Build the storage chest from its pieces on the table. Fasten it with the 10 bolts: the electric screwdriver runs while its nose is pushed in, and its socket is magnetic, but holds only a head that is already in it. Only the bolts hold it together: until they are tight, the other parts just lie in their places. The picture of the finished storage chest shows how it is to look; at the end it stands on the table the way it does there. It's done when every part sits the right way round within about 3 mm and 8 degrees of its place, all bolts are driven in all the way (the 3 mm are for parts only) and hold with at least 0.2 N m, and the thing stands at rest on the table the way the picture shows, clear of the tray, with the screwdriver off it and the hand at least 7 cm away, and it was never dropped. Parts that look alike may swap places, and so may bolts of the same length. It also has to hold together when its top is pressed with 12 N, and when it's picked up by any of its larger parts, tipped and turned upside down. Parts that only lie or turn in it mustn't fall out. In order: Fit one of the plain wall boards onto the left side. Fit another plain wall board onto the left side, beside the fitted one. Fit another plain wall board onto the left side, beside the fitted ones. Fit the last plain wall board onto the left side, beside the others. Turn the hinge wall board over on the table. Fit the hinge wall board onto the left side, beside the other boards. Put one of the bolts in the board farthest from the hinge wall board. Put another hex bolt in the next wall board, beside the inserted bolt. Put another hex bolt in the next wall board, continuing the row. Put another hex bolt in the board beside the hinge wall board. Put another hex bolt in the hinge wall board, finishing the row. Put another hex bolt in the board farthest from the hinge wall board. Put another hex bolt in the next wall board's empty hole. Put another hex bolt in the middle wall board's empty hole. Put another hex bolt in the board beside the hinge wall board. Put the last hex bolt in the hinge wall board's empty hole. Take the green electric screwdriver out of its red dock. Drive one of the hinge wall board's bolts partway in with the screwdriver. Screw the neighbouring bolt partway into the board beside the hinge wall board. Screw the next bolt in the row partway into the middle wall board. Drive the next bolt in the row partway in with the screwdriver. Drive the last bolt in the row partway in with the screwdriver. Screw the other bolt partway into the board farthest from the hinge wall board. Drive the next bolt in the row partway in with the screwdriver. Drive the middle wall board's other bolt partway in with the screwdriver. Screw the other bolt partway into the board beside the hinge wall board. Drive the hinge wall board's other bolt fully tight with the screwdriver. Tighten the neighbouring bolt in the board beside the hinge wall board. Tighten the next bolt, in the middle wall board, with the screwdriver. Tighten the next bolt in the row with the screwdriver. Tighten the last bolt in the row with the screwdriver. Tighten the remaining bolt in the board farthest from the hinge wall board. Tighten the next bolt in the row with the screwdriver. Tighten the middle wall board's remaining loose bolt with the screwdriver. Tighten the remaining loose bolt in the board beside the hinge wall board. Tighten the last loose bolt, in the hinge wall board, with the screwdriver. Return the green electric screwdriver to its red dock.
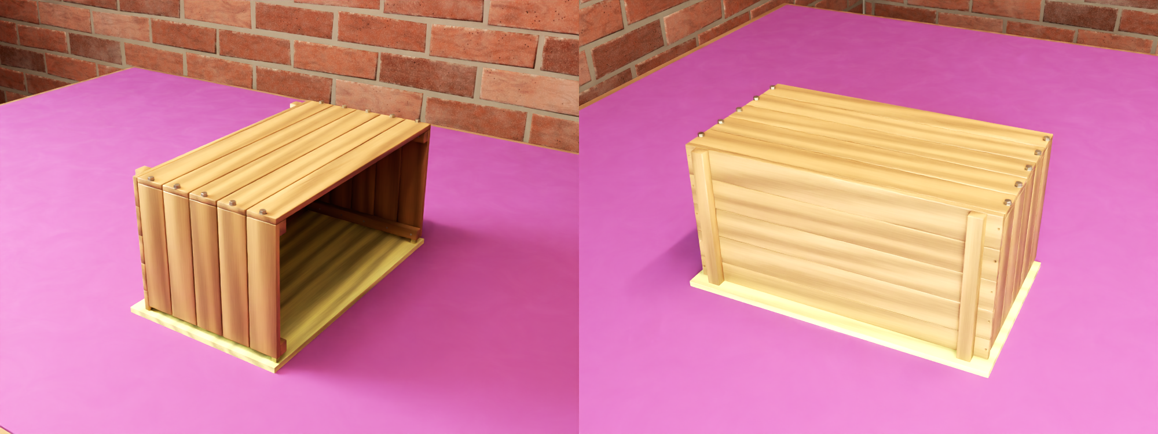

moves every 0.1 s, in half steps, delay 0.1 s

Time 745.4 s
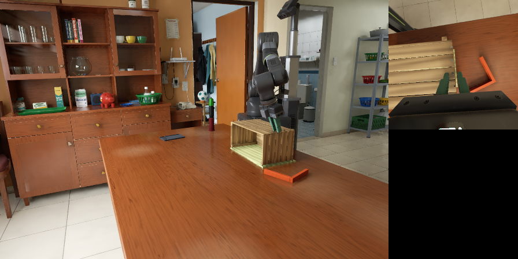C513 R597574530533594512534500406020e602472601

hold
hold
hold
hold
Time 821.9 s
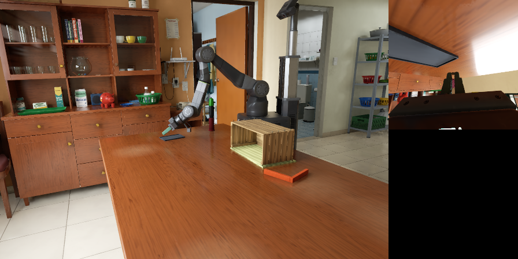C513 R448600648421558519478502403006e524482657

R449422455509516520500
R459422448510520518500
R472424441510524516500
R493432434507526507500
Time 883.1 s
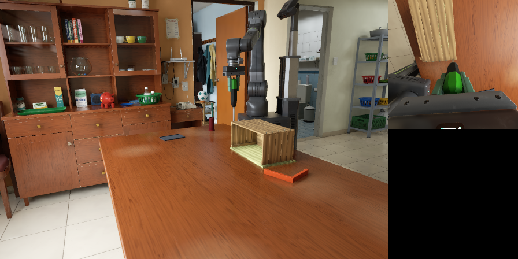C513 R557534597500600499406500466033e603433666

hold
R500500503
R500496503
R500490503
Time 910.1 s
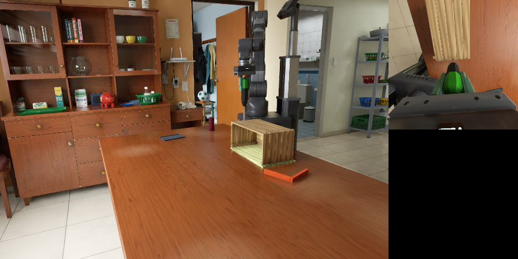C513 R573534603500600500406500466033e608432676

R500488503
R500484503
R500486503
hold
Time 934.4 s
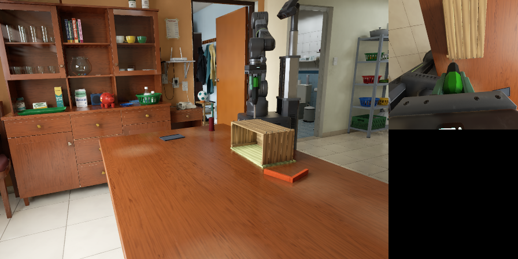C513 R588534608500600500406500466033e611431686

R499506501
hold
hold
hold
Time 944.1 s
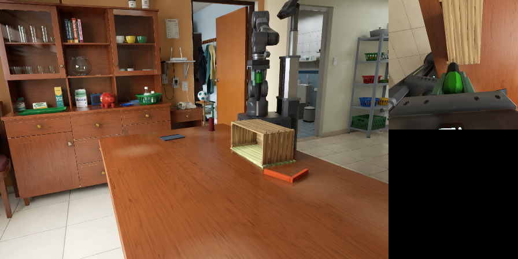C513 R591526593500600501406501466033e611432673

R520482407
R524486405
R528490404
R531494407
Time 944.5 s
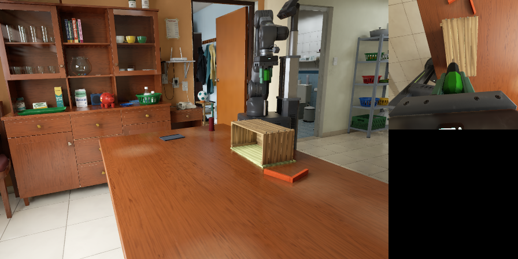C513 R596523571500600501406501466033e611435655

R531496409
R534500412
R538504414
R542506415
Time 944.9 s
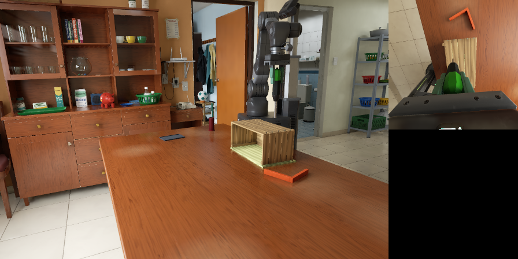C513 R603523551500600501406501466033e614442637

R544510422
R538514439
R527516459
R514512477
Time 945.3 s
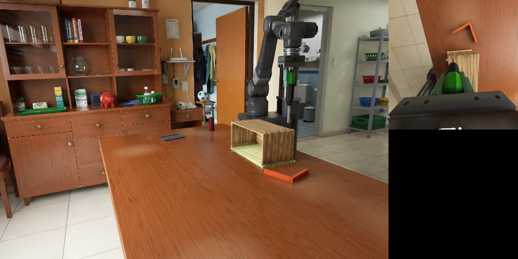C513 R613527534500600501406500466033e618450625

R507508490
R501502499
R499498501
hold
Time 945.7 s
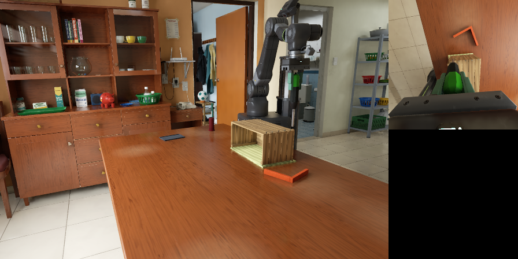C513 R614529532500600500406500466033e619451623

hold
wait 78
R499496507
R499498516
R499498521
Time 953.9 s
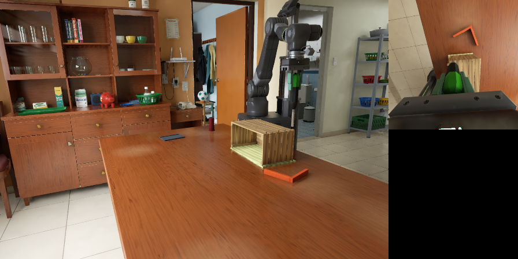C513 R614529533500600500406501466033e619450624

R497500520
R497504517
R497508508
R499510504
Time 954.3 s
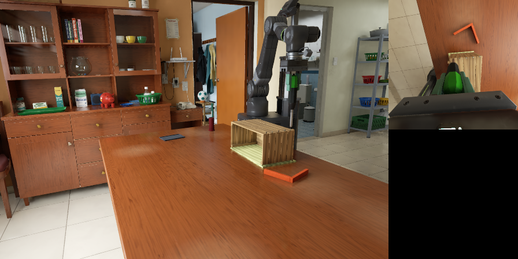C513 R614531536500600500406500466033e618449626

R499510501
R499508501
R499508501
R500508503
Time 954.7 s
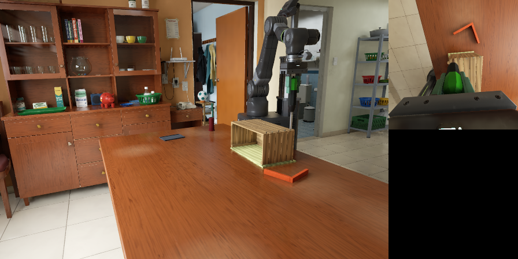C513 R614533536500600500406500466033e618449626

R500510503
R500510503
hold
R500508503
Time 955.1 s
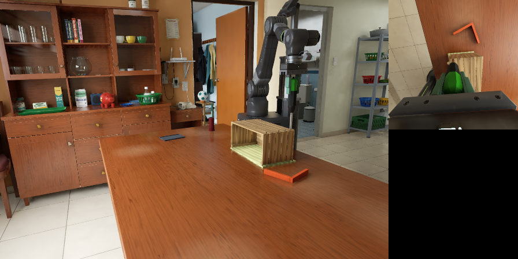C513 R614534536500600500406500466033e619449625

R500508503
hold
R500506503
hold
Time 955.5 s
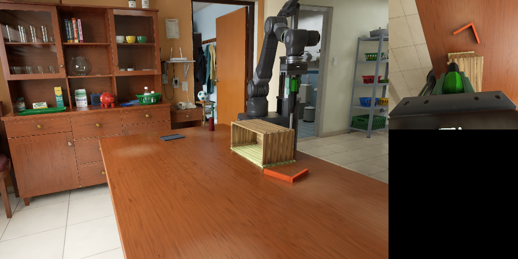C513 R614534536500600500406500466033e619449625

hold
hold
hold
hold
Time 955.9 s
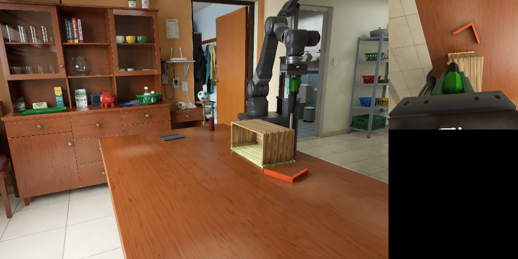C513 R614534536500600500406500466033e619449625

hold
hold
hold
hold
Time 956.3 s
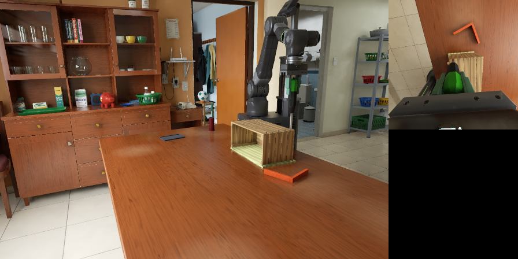C513 R614534536500600500406500466033e619449625

hold
R500506503
hold
hold
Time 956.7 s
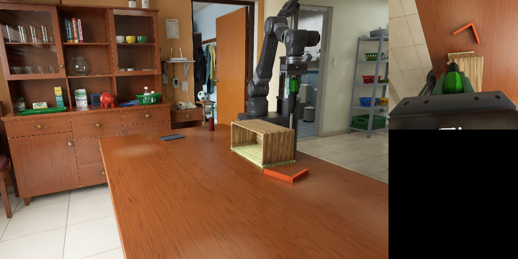C513 R614534536500600500406500466033e619449625

R500506503
hold
hold
hold
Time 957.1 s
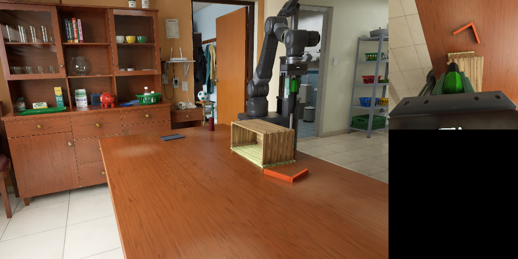C513 R614534536500600500406500466033e619449625

hold
hold
hold
hold
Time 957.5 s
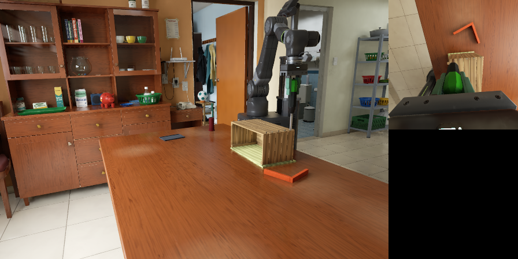C513 R614535536500600500406500466033e619449625

hold
hold
hold
R500500503
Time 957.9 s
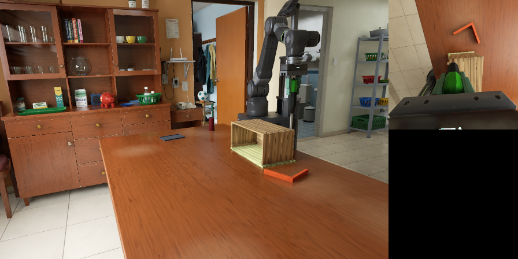C513 R614535536500600500406500466033e619449625

R500498503
R500490503
R500484503
R500482503
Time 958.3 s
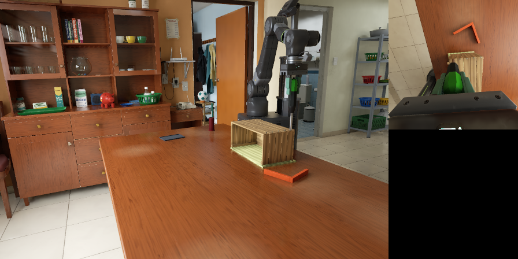C513 R614533536500600500406500466033e619449626

hold
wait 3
R497496503
hold
hold
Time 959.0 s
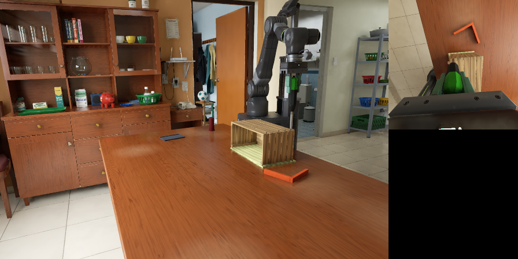C513 R614532536500600500406501466033e618449626

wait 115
R494494500
R487490499
R479486496
R469484492
